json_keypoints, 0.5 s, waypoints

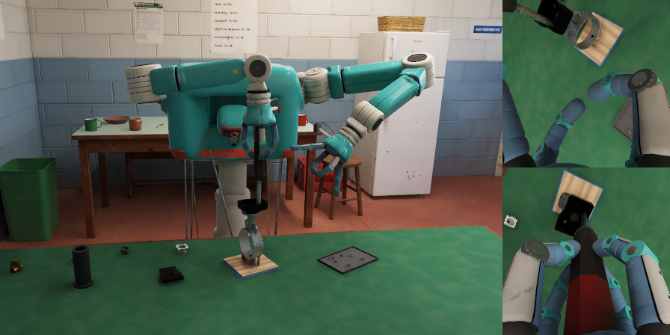R 415 52 316, 1 4 -100, 100 7 1, 21, tips 0 -16 123, 17 0 123, 0 18 123, -18 0 122. L 367 207 243, 16 -68 -71, -99 -16 -6, 9, tips 0 11 111, 96 0 108, 0 -11 111, -90 0 114. Base. Camera 1522 -62 587, -96 8 -27, 8 100 1
{"right": {"points": [414.4, 47.8, 435.5, 394.7, 50.6, 315.4, 435.6, 53.6, 315.7], "thumb": [0.0, -16.3, 122.6], "index": [16.9, 0.0, 122.8], "middle": [0.0, 18.1, 122.9], "ring": [-17.5, 0.0, 122.1]}, "left": {"points": [348.6, 289.2, 329.0, 352.9, 204.8, 242.5, 381.7, 209.3, 244.4], "thumb": [0.0, 11.3, 111.2], "index": [96.4, 0.0, 108.4], "middle": [0.0, -11.2, 111.4], "ring": [-89.9, 0.0, 113.9]}, "base": [0.0, 0.0, 0.000]}

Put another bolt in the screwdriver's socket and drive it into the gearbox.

{"right": {"points": [414.8, 47.9, 430.4, 401.9, 50.9, 310.4, 428.1, 52.9, 310.5], "thumb": [0.0, 4.5, 109.8], "index": [-13.1, 4.0, 102.8], "middle": [-2.0, -13.9, 101.9], "ring": [10.3, 4.0, 104.4]}, "left": {"points": [349.2, 289.2, 328.8, 353.4, 204.8, 242.3, 382.2, 209.4, 244.2], "thumb": [0.0, 11.4, 111.3], "index": [96.5, 0.0, 108.6], "middle": [0.0, -11.6, 111.6], "ring": [-93.4, 0.0, 110.8]}, "base": [0.1, 0.0, 0.000]}
